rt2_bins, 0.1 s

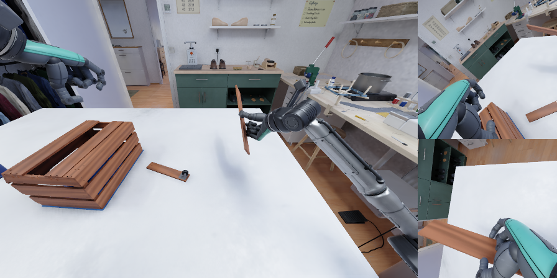R 657 -122 963, 63 75 -17, 37 -49 -79, 28, tips 17 18 107, 17 77 108, 6 45 63, -10 43 56, -21 42 51. L 555 304 1089, 17 -5 -98, -95 26 -17, 30, tips 16 -16 107, 16 -78 107, 7 -43 74, -10 -40 66, -21 -39 60. Base. Head 0 23. Camera 197 0 1216, 80 0 -59, 0 -100 0

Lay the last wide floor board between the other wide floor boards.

0 124 128 127 128 128 128 221 128 128 128 128 128 128 128 128 128 128 128 128 128 128 128 129 125 127 132 123 126 176 128 128 128 128 128 128 128 128 128 128 128 128 128 128 128 128 128 128 128 128
